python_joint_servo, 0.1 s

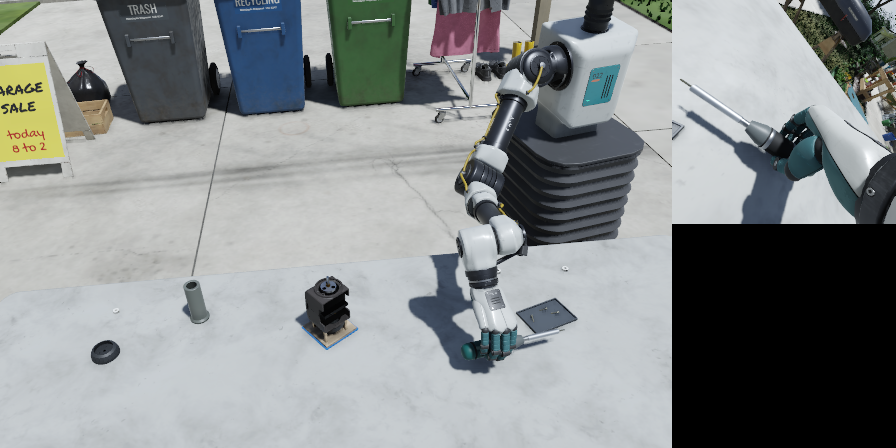R joints 37 39 68 41 -69 -19, 574 -527 817, -1 -5 -100, 100 7 -1, 30, tips 16 25 124, 20 69 125, 3 69 125, -13 69 122, -28 66 109. Torso joints 288. Base. Camera 1316 -1018 1750, -79 18 -58, 26 96 -6
arm.servo_j([0.647, 0.674, 1.193, 0.724, -1.211, -0.337])
arm.gripper.move(0.030)
arm.move_thumb(0.016, 0.025, 0.124)
arm.move_index(0.020, 0.069, 0.125)
arm.move_middle(0.003, 0.069, 0.125)
arm.move_ring(-0.013, 0.069, 0.122)
arm.move_little(-0.028, 0.066, 0.109)
torso.move(0.288)
base.move(0.000, 0.000, 0.000)

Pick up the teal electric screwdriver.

arm.servo_j([0.617, 0.719, 1.297, 0.609, -1.269, -0.289])
arm.gripper.move(0.015)
arm.move_thumb(0.017, 0.056, 0.112)
arm.move_index(0.020, 0.051, 0.120)
arm.move_middle(0.004, 0.060, 0.122)
arm.move_ring(-0.013, 0.064, 0.120)
